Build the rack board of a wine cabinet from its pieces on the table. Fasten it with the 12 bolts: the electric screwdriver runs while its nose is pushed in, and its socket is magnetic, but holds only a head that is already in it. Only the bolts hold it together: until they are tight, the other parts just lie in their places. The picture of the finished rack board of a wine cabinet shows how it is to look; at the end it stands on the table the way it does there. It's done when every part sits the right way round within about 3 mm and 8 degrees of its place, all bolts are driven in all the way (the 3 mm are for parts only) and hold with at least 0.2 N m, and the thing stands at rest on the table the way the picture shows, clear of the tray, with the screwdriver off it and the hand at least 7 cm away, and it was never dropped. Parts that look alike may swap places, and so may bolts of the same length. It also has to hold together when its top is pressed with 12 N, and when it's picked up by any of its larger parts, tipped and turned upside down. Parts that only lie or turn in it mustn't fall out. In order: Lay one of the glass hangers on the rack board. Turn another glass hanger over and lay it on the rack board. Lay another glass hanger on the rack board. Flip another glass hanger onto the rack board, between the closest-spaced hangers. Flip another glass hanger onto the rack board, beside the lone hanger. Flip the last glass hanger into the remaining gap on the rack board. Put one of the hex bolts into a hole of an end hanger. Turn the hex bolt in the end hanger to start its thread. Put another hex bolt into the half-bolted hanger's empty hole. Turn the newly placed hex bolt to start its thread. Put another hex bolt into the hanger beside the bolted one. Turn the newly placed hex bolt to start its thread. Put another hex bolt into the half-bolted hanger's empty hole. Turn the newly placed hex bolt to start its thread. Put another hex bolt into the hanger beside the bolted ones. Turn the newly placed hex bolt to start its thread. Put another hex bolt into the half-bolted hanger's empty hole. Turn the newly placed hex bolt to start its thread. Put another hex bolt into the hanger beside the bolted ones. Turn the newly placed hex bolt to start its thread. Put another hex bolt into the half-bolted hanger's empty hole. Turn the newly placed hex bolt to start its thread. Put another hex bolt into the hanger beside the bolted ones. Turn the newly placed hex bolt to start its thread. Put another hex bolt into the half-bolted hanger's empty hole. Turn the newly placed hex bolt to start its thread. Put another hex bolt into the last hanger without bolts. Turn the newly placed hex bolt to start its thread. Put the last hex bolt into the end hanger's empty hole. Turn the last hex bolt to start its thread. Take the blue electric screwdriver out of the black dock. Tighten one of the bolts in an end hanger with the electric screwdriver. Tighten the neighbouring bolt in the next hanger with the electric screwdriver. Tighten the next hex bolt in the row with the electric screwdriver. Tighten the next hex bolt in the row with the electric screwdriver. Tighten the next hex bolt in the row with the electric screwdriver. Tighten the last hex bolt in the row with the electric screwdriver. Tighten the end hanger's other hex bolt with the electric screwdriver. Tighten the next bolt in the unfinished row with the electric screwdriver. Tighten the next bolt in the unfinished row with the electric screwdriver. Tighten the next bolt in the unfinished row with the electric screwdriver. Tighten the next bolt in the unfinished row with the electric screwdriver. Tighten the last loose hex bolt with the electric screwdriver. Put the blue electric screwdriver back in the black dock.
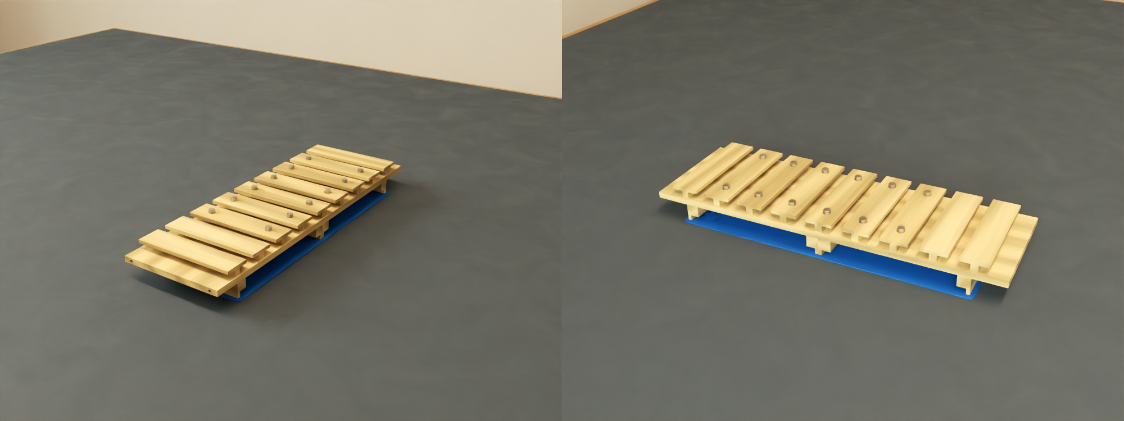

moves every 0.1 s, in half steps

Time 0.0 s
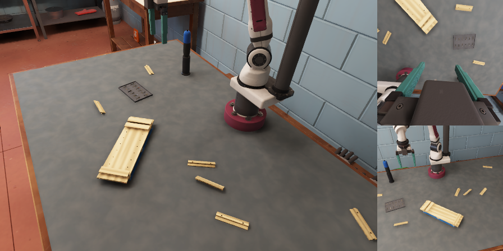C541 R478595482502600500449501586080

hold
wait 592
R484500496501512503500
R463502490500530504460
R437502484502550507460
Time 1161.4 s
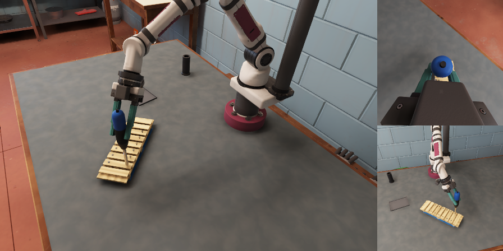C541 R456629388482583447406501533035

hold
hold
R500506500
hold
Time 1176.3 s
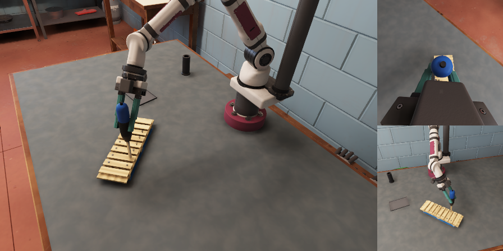C541 R457629396483583446405502533035

hold
R500506500
hold
hold
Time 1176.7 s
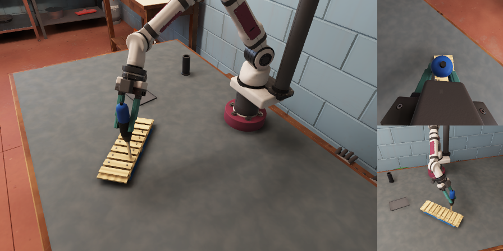C541 R457629396483583446405502533035

hold
R500506500
hold
R500506500
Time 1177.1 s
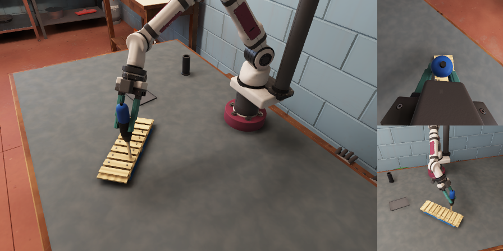C541 R457630396483583446405502533035

hold
R500506500
hold
R500506500
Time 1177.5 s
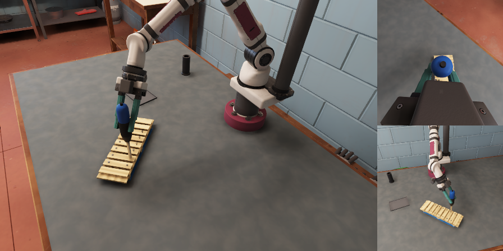C541 R457630396483583446405502533035

hold
R500506500
hold
R500506500
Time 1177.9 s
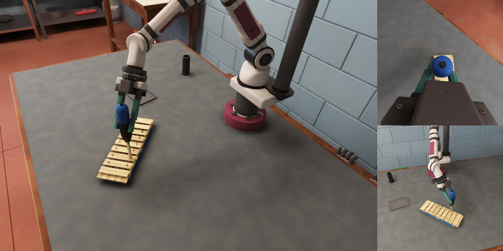C541 R457630396483583446405502533035

hold
R500506500
hold
R500506500
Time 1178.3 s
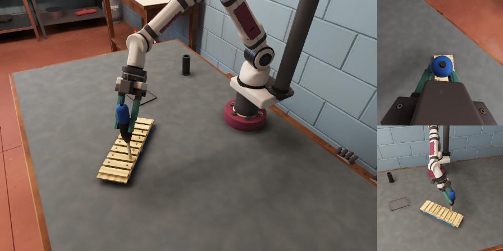C541 R457630396483583446405502533035

hold
R500506500
hold
R500506500
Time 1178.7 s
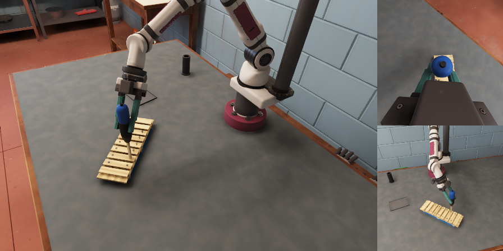C541 R457630396483583446405502533035

hold
R500506500
hold
hold
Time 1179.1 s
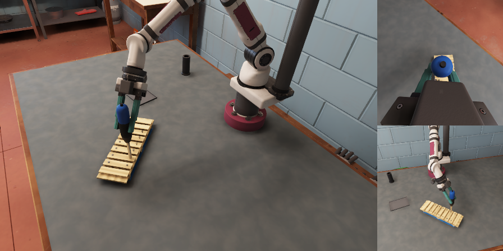C541 R457630396483583446405502533035

hold
R500506500
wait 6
R500504500
R500500500
R500498500502496501500
R500500500502488501500
R502500501500486500500
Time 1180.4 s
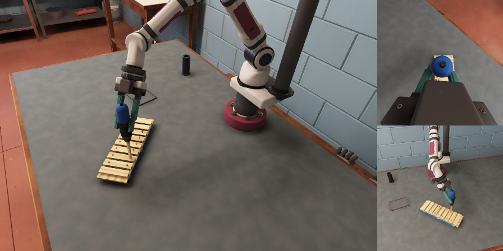C541 R457630396485583446404502529034

R500498500
R500496500
R500494500
R500492500
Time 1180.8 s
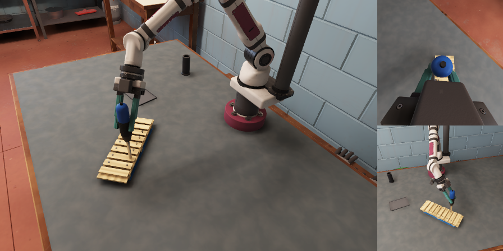C541 R457629396487583445403502526035

hold
hold
hold
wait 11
R502492501
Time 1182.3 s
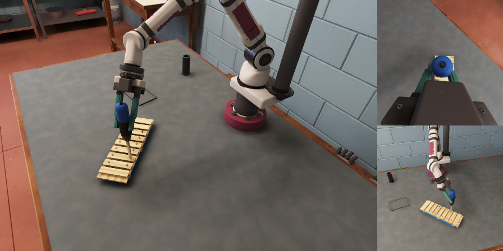C541 R457629396487583445403502526035

R501486503
R503480510500502500500
R504478519500506500500
R505486526500508500500
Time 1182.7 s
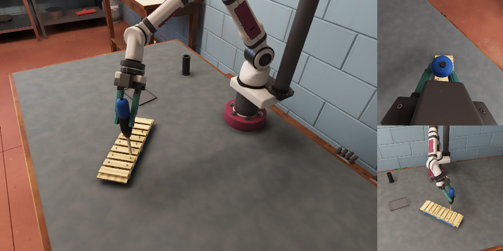C541 R458625397485583446404501528035

R504496529500508500500
R503500525500506500500
R502500518500504500500
R503500510
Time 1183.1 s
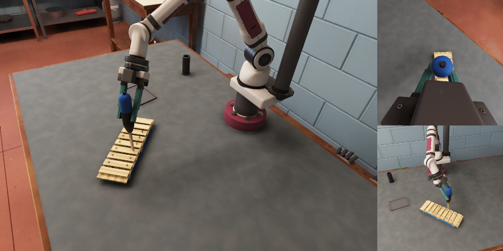C541 R458625402483583446405501532035

hold
hold
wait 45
R499500502
R499504504
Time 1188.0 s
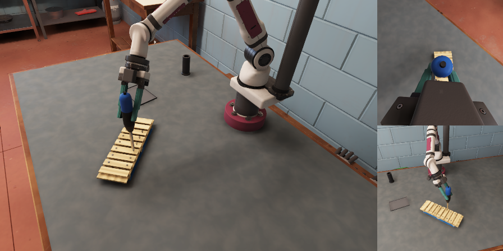C541 R459625403483583446405501532034

R500508504
R500508504
R501504503500502500500
R500502500
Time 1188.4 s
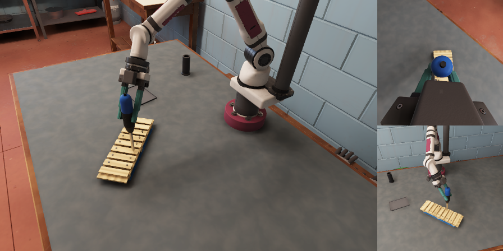C541 R459627404483583446405501533035

R500502500
R500502500
R499504502
R500504500
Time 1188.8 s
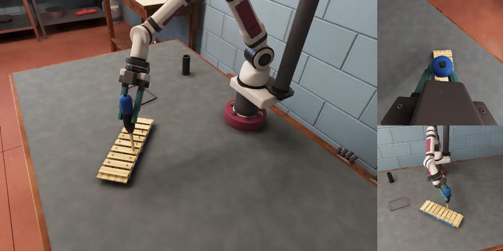C541 R459627403483583446406501533034

R500504500
R500506500
hold
R500506500
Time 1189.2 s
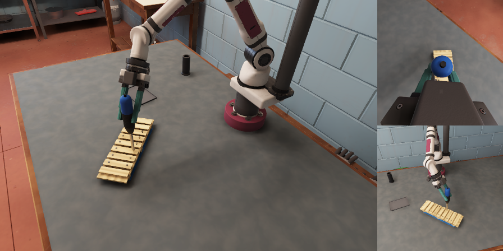C541 R458628404483583446406502533034

hold
R500506500
R501506498
R499506497
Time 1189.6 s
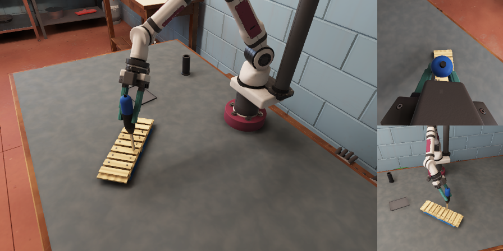C541 R459628404483583446406502533034

R500508500
R500508500
hold
hold
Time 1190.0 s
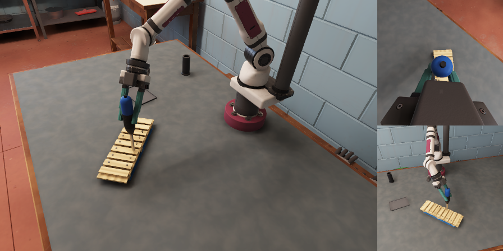C541 R459629404483583446406502533034

hold
R500506500
hold
hold
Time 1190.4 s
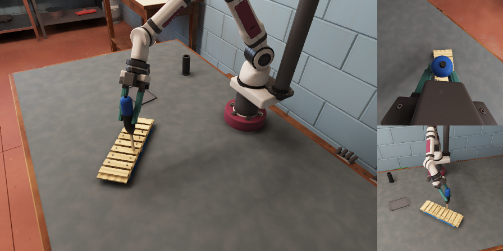C541 R459629404483582446406502533034

hold
R500506500
hold
hold
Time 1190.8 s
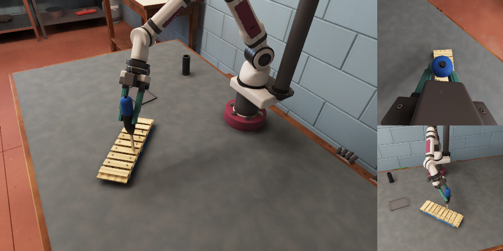C541 R459629404483582446406502533034

hold
R500506500
hold
hold
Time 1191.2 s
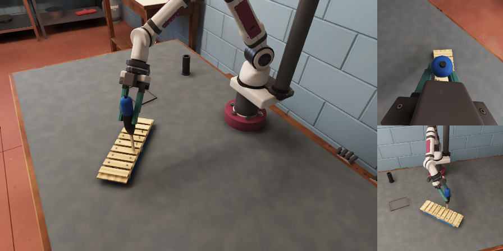C541 R459629404483582446406502533034

R500506500
hold
hold
R501506498
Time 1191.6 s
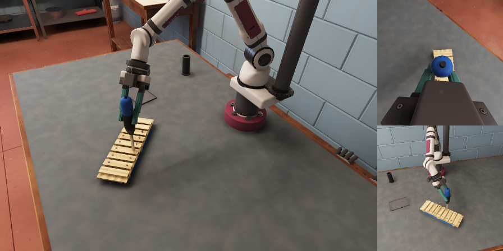C541 R459629404483582446406502533034

hold
R500506500
hold
R498506499
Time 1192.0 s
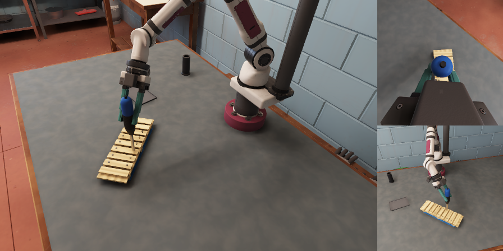C541 R459629404483582446406502533034

hold
R500506500
R500506500
hold
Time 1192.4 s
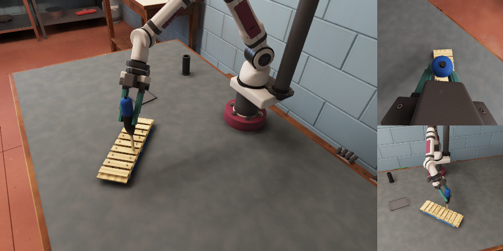C541 R459630404483582446406502533034

hold
R500506500
hold
R500506500
